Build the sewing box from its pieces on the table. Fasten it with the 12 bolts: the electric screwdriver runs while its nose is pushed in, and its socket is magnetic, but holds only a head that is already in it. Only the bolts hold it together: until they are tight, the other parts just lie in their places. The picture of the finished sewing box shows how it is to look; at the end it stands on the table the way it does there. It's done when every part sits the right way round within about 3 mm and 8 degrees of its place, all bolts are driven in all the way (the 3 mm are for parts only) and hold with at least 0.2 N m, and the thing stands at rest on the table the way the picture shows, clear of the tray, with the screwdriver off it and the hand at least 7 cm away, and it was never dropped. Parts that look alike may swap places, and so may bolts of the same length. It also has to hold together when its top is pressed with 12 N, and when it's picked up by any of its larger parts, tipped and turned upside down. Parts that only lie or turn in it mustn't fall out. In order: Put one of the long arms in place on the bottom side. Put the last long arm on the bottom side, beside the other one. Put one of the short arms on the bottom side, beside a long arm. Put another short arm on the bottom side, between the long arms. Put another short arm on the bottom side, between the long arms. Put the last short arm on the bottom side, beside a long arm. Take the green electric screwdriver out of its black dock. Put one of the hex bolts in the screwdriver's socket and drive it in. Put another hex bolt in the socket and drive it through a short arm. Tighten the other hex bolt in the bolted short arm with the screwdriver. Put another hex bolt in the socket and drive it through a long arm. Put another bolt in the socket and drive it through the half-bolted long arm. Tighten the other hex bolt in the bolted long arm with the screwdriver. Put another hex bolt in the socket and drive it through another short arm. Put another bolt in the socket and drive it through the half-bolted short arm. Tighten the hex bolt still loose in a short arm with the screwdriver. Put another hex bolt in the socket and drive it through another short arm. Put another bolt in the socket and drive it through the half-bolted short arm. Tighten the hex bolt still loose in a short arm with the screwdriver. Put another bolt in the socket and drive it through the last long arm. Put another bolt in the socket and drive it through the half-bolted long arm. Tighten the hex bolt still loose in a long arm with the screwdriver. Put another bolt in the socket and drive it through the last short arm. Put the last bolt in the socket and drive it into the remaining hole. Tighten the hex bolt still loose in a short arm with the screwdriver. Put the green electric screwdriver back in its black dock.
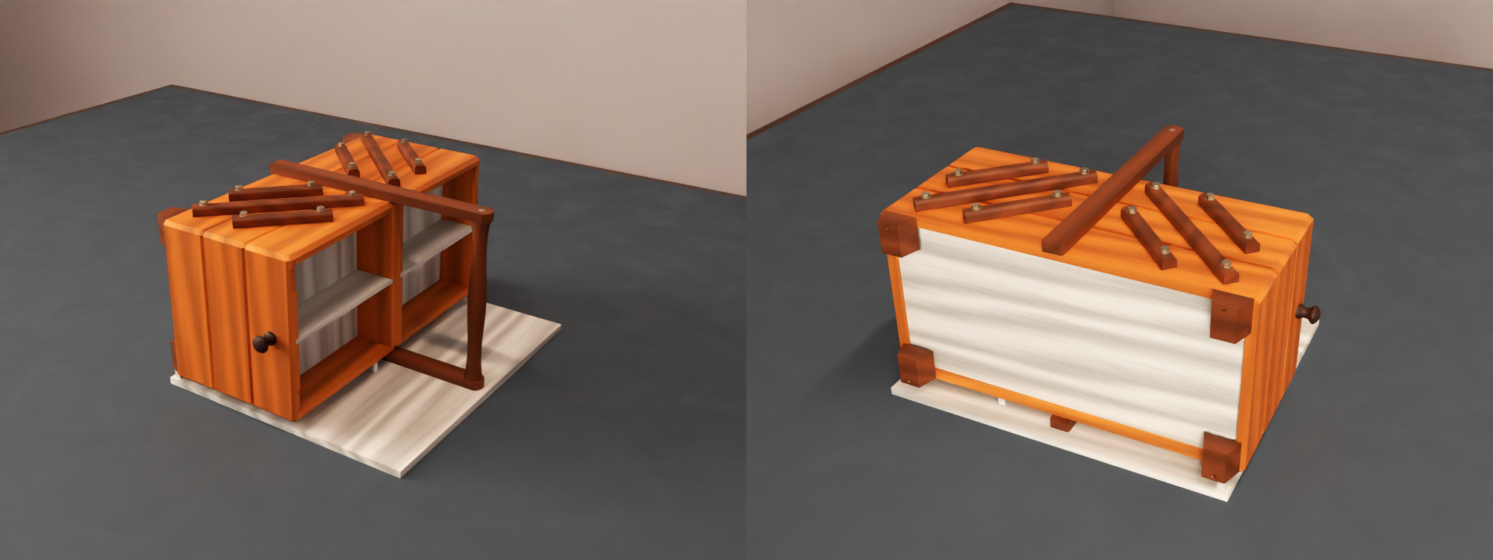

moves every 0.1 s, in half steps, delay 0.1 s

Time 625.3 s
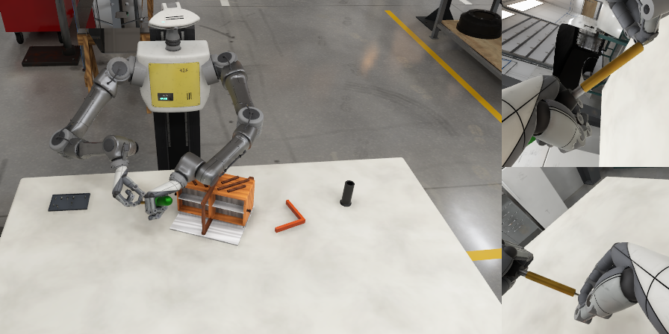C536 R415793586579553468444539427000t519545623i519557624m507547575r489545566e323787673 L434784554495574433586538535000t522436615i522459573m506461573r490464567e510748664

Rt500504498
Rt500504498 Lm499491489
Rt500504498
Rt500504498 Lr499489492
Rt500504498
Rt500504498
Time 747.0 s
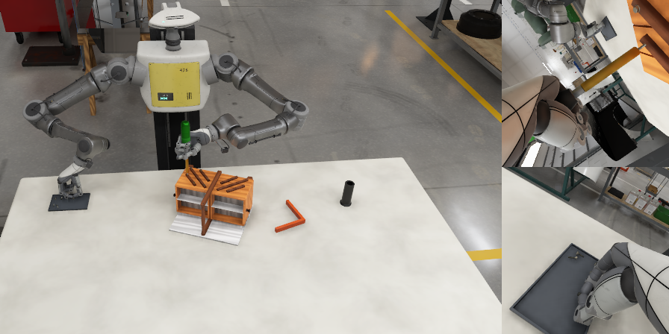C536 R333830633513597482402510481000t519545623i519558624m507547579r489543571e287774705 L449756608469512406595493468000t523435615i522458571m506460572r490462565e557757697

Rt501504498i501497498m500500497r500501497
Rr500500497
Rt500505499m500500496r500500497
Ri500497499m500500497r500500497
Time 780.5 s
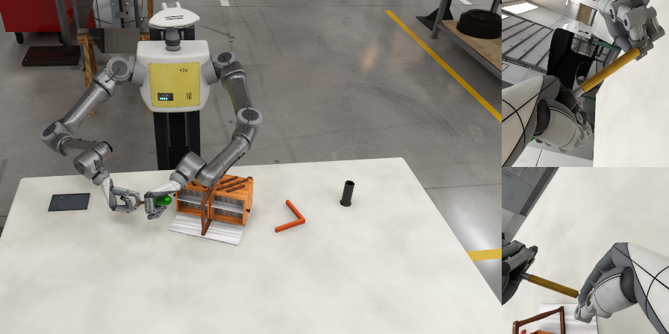C536 R416792587596528506484572432000t519546623i519557624m507548574r489544567e316779672 L433785555492577436588535532000t523435615i522458571m506460572r490462565e509748664

R499500508491508509500
R497502508 Lm501490492
R497502508
R500500506
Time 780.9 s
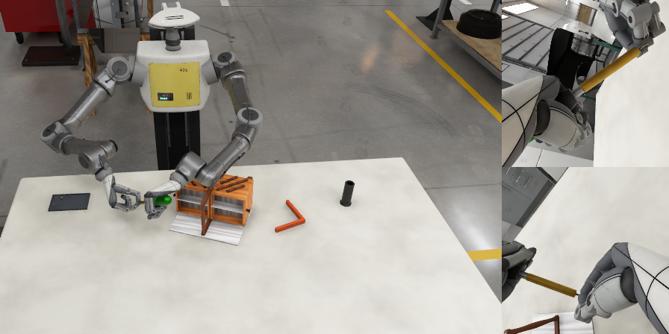C536 R415793587595532500477568430000t519546623i519557624m507548574r489544567e315780674 L433785555492577436588535532000t523435615i522458571m506460572r490462565e509748664

Lr498491493
hold
Lm500490492
hold
Lr499491493
hold
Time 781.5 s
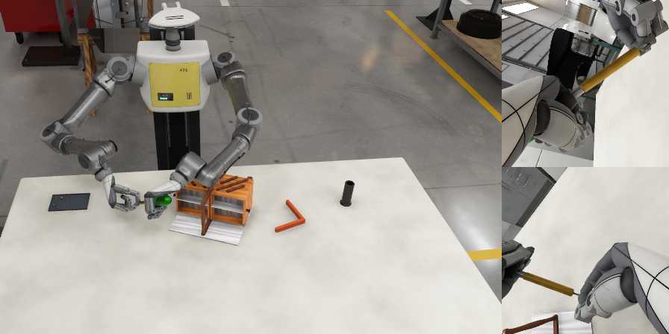C536 R415793588595532500477568430000t519546623i519557624m507548574r489544567e315780674 L433785555492577436588535532000t523435615i522458571m506460572r489462565e509748664

hold
hold
hold
hold
Lm499490492
hold
Lr500491493
hold
hold
Lm500490492
hold
Lr499491493
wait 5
Li501492490m501490492
hold
hold
hold
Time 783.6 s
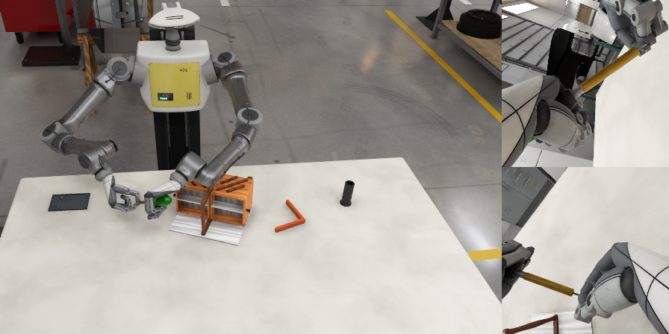C536 R415793588595532500477568430000t519546623i519557624m507548574r489544567e315780674 L433785555492577436588535532000t523435615i522458571m506460572r490462565e509748664

hold
R502498502i500498500 Lm500490492
Rt500501499i500499500
R502498504t500499500i500501500 L502494504
R500500506 L506488498
R495504510t500501500 L512482493i500493490
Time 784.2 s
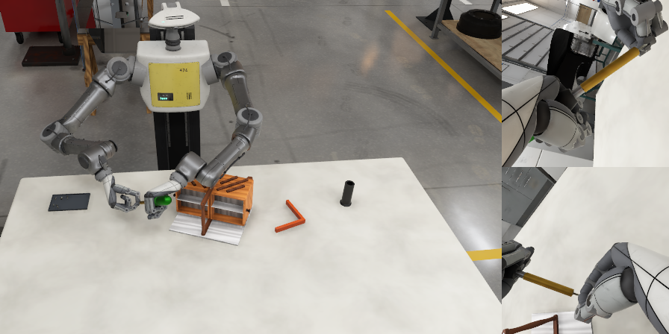C536 R415794588595532500477568430000t519545623i519558624m507548574r489544567e315780674 L433784554492577436588535532000t523435615i522458571m506460572r490462565e509748664

R491506511500498502500t499496500i499503500m500500502r500499502 L516478495498500500500
R485508513500492504500t499493500i499506500m500499504r500499503 L522474499496502498500m499490492
R469510514497476510500r500499504 L533464518491506491500
R453512515495460516500m499500502 L543454543485512487500
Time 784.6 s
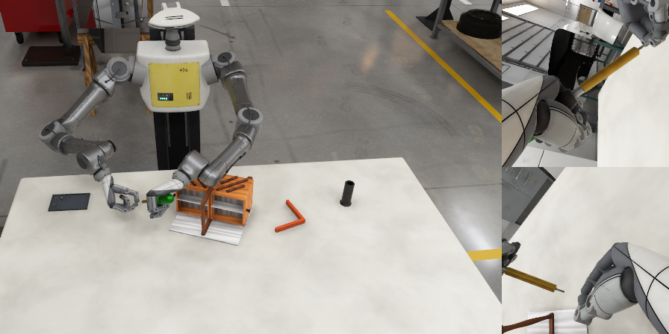C536 R410796590593536508481566428000t518539623i519563624m507547578r489543569e311778675 L438779554493575434590534529000t523435615i522458571m506460572r490462565e513747665

R443512520493448520500i500501500m499500502 L554448560479516483500
R438512526491442521500 L558448564477518480500r498491493
R436516528488440523500 L558448564475520482500
R436520526486440523500 L558446566475520482500m500490492
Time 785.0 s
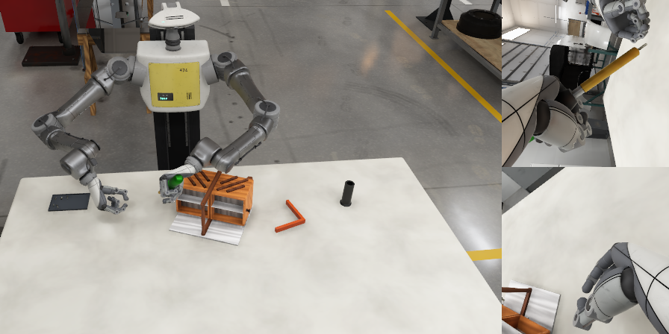C536 R396801597576551540503559419001t518538623i519564624m507547580r489543571e307768674 L450767565493562422596525511000t523435615i522458571m505460572r489462565e533741673

R438520526485440521500 L562446566475518484500
R438518528483440517500 L562448568475518484500r499491493
R438518528481440515500 L564456570473520484500
R438516530479440515500 L563464572471522486500
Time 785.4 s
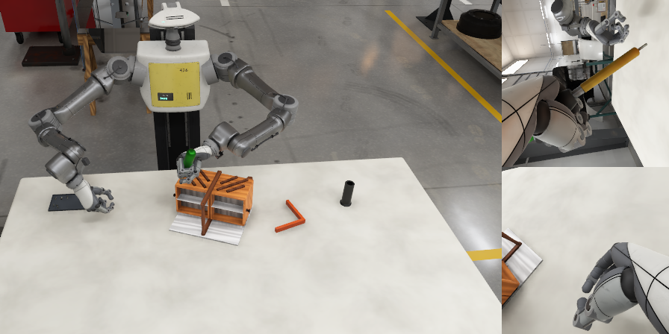C536 R379807603546566560532550420001t518538623i519564624m507547580r489543571e306764672 L462755579488545412599513493000t523435615i522458571m506460572r489462565e550742686

R440518530477438513500 L567474573469522488500r500491493
R438518532477438509500 L570480571469522488500i501493490m501490492
R438518532476440504500 L570490571469520490500
R438518532476440502500 L564502568468520492500
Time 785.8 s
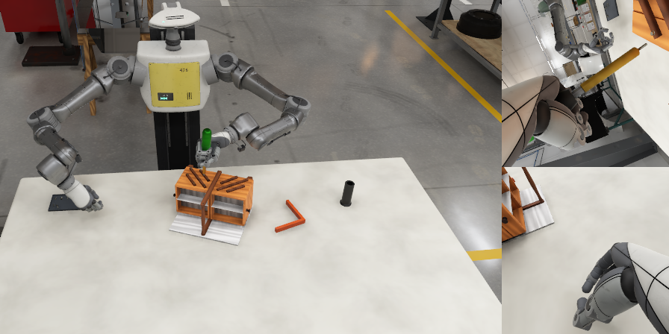C536 R366811608517577561560541431001t518538623i519564624m507547580r489543571e304763674 L474750592478528406597501478000t523435615i522458571m506460572r490462565e562756703

R436520534476440500500 L549514553474516494500
R436520534476440496500 L530522532484510497500
R434520536478440493500 L513520513492504497500
R432520536479440491500 L504512504m500490492
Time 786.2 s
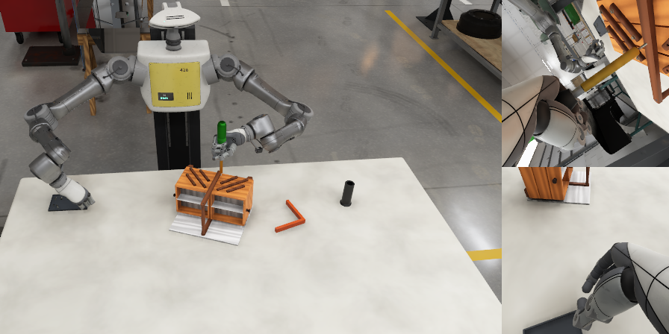C536 R349817614492589545589527462001t518538623i519564624m507547580r489543571e298763680 L483752602469513406595492468000t523435615i522458571m506460572r490462565e564769713

R431522538479440489500 L500504502
R433520538481442487500
R438520536485444485500
R442520530487450485500
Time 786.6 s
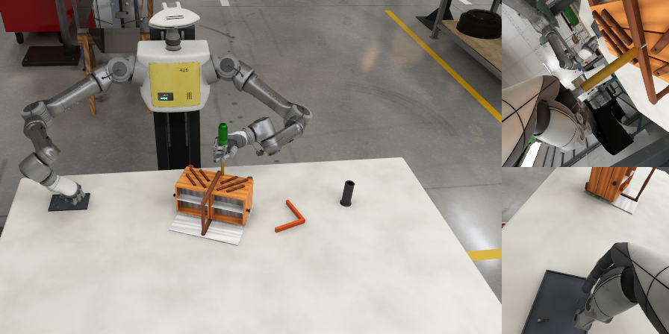C536 R335822621486596525599514501001t518538623i519564624m507547580r489543571e293763688 L483753602469512406595492468000t523435615i522458571m506460572r490462565e563770713

R458514523491464489500 Lm499490492
R479506513496480496500 L500498502502500500500
R492502505
R498500504500498500500
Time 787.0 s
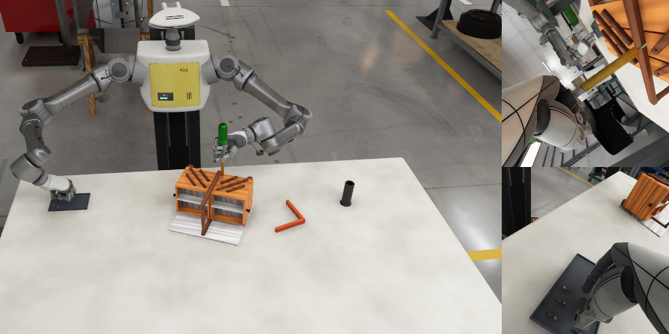C536 R329824623488598518598509519001t518538623i519564624m507547580r489543571e291764690 L483753602469513406595493468000t523435615i522458571m506460572r490462565e563770713

Lr498491493
L502496504
Lm500490492
hold
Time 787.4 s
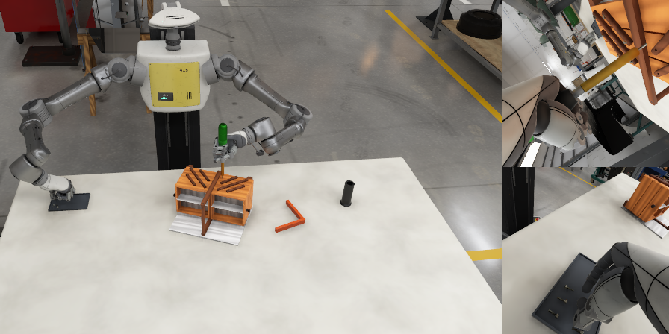C536 R329824623488598518598509519001t518538623i519564624m507547580r489543571e291764690 L483753602469513406595493468000t523435615i522458571m506460572r489462565e563770713

hold
Lr499491493
hold
hold
hold
Lr500491493
hold
Lm501490492
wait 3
Lm500490492
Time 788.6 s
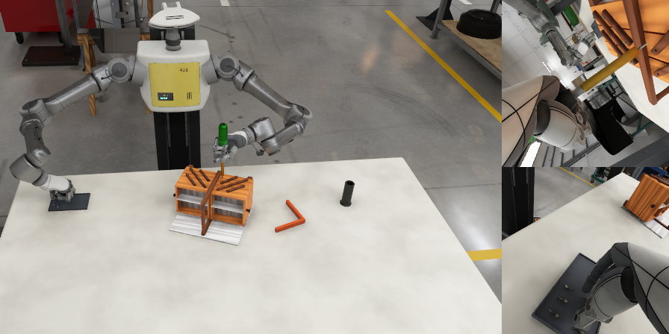C536 R329824623488598518598509519001t518538623i519564624m507547580r489543571e291764690 L483753602469513406595493468000t523435615i522458571m506460572r490462565e563770713

hold
Lr499491493
hold
hold
hold
Li501493489m499490492r498491493
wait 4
Lr499492493
Lm500490492
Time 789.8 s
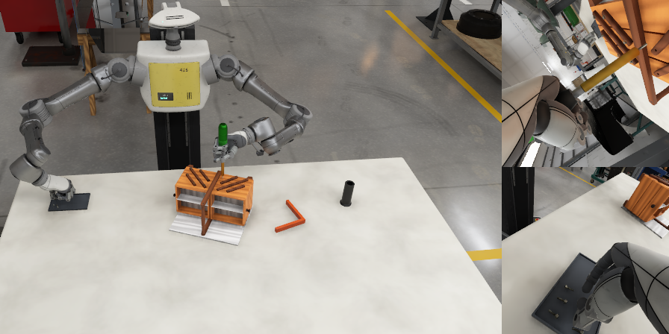C536 R329824623488598518598509519001t518538623i519564624m507547580r489543571e291764690 L483753602469513406595493468000t523435615i522458571m506460572r489462564e563770713

Rt500502499 Lr500492493
R502498504500498500500i500499500 L500498500
R503500510t500504499i500498499m500500499r500501499e500496496 L500498496
R505504516500494500500m500500497r500501498 L503498492
R505506522500490500500i500498499r500500497 L503498492
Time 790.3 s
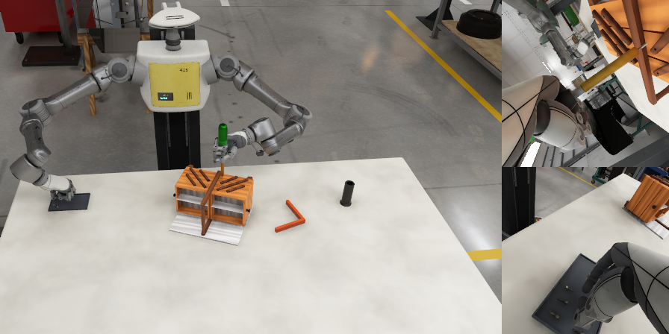C536 R330825625487598518597509520000t518541622i519563623m507547579r489544570e291763691 L483753601469513406595493468000t523435615i522458571m506460572r490462564e563770712

R506508526500488500500t500499501i500499501m500500502r500500501 L503500492
R506508524500490500500m500500502 L502502494r499492494
R505510518500492500500m500500503r500500503 L504502498
R501512510t500499500m500501501 L502502500
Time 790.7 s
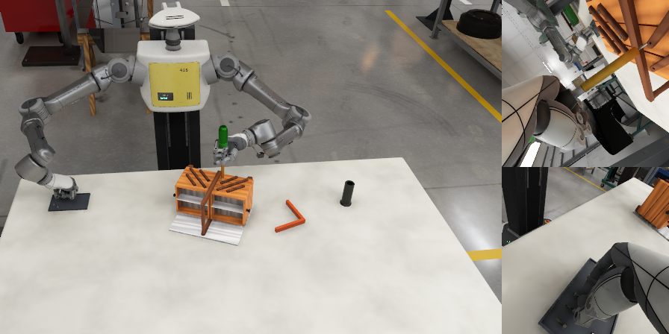C536 R331827630486598517595509529000t518541623i519562624m507546579r489544571e290764693 L483754599469513406595493468000t523435615i522458571m506460572r490462565e562771711

R502508504 L502502502
R502504502 L504500504
R502502502 L502498504m501490492
L496498504i500492490
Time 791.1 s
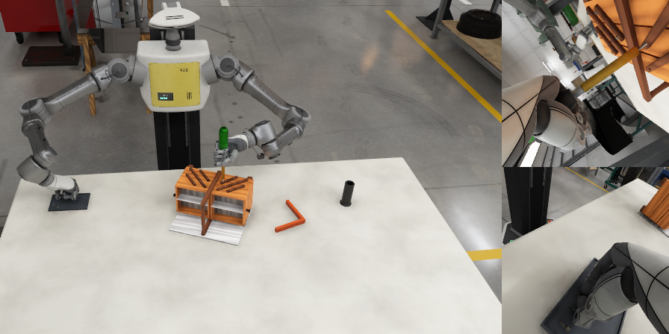C536 R331829630486597517595509529000t518540623i519562624m507547580r489544572e290765693 L484755599469513406595493468000t523435615i522458571m506460572r490462565e562772712

R500498502
L502498502m500490492
L504498500
L500498500
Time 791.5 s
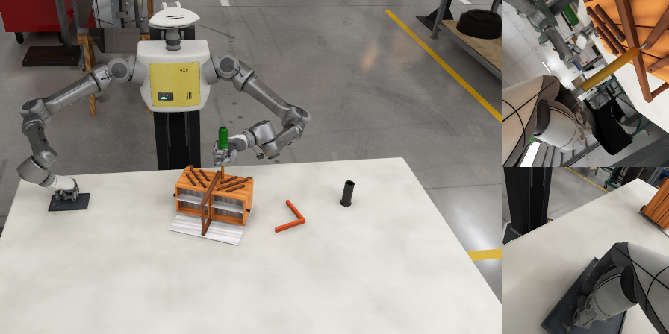C536 R331829630486598517595509529000t518540623i519562624m507547580r489544572e290765693 L483755599469513406595493468000t523435615i522458571m506460572r490461565e562772711

L498498498
L502498498
hold
L498498504
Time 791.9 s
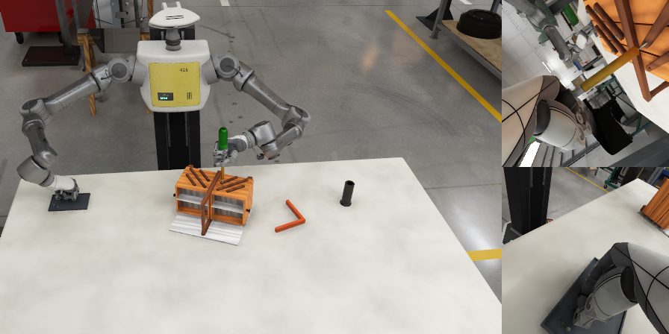C536 R331829630486598517595509529000t518540623i519562624m507547580r489544572e290765693 L483755598469513406595493468000t523435615i522458571m506460572r490461565e561772711

hold
L502498504
L504498506i501493490
Lm499490492
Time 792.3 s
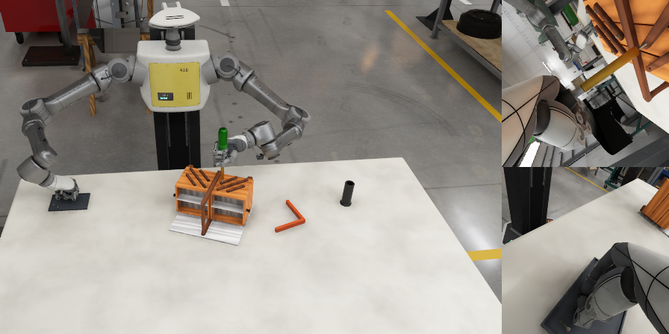C536 R331829630486598517595509529000t518540623i519562624m507547580r489544572e290765693 L483755598469513406595493468000t523435615i522458571m506460572r490461565e561772711

hold
hold
hold
Lm500490492
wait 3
R500500502
R500502502
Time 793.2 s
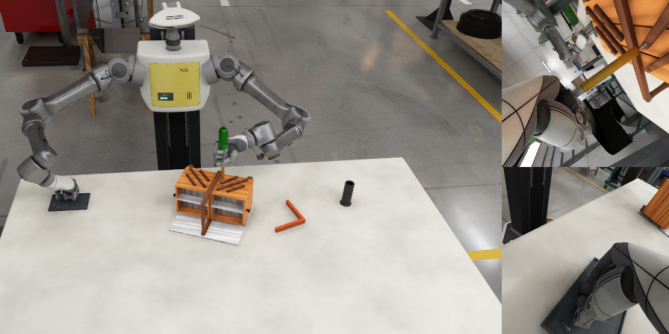C536 R331829630486598517595509529000t518540623i519562624m507547580r489544572e290765693 L483755599469513406595493468000t523435615i522458571m506460572r490461565e561772711

R500502502
R500502502
R500502502
R500502502t501504500i500496500 Lr499493493
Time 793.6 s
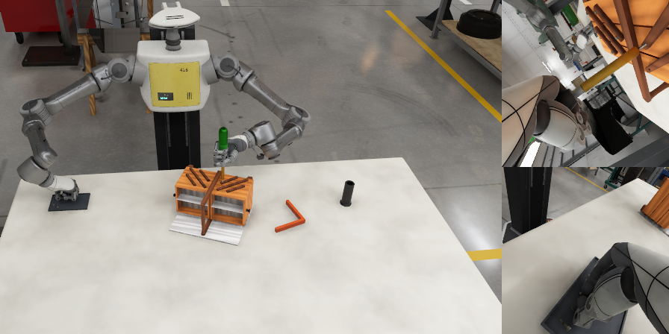C536 R331830630486598517595509529000t518540623i519561624m507547580r489544572e290765693 L483755599469513406595493468000t523435615i522458571m506460572r490461565e561772711

Rt501505500i500495500
Rt501505500 Lr499492493
Rt500502499i500499500
Rt500504498i500497498m500500498r500500498 Lm501490492
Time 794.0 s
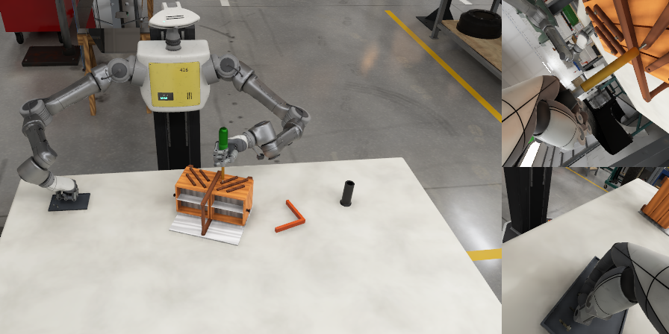C536 R331830630486598517595509529000t519544623i519557624m507547580r489544572e290765693 L483755599469513406595493468000t523435615i522458571m506460572r489461564e561772711

R500502504m500500496r500500497
Rt500504499r500500497
Rt500504499m500500497r500500497
Rt500504499m500500497r500500497
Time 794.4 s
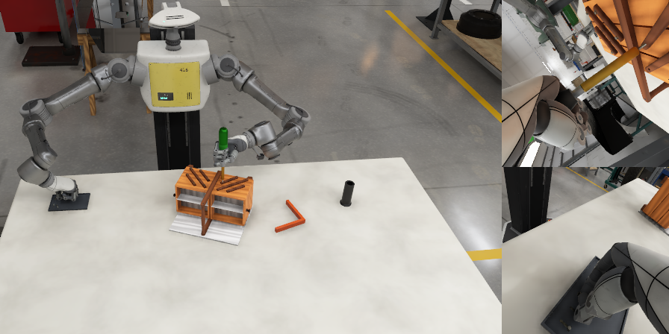C536 R331830630486598517595509529000t519545622i520557623m507547576r489544568e290765693 L483755599469513406595493468000t523435615i522458571m506460572r490462564e561772711

Rt500504499m500500497r500500497 Lm500490492
R500500502m500500497r500500497
Rm500500497r500501498
Rr500501498
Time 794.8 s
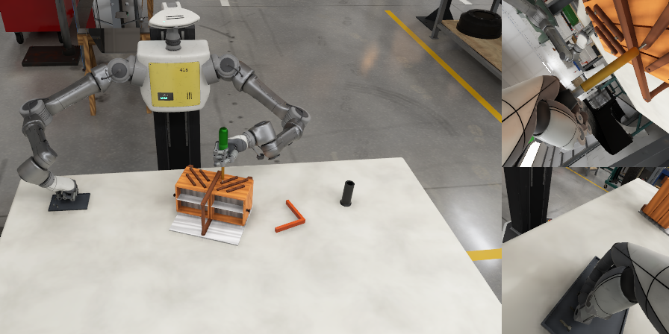C536 R331830630486598517595509529000t519545622i520557623m507547572r489544565e290765693 L483755599469513406595493468000t523435615i522458571m506460572r490462564e561772711

Rt500503499i500498499r500501499e510526499 Lm499490492
Ri500498500
Rt500502499m500500501r500500501
Rm500500502
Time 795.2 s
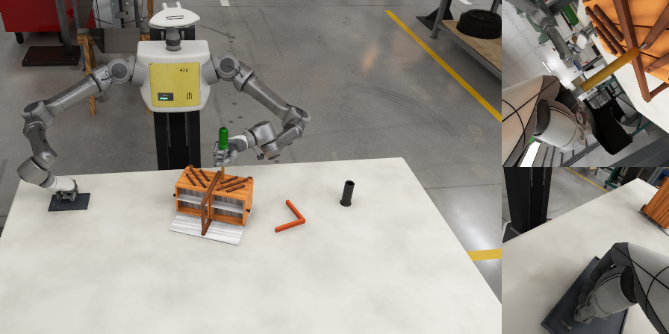C536 R331830630486598517595509529000t519545622i520557623m507547571r489545564e291768693 L483755599469513406595493468000t523435615i522458571m506460572r489461564e561772711

Ri500499500
Rm500500502r500500501
Rr500500501
hold
Rm500500501r500500501
L500500504
L500502504m500490493
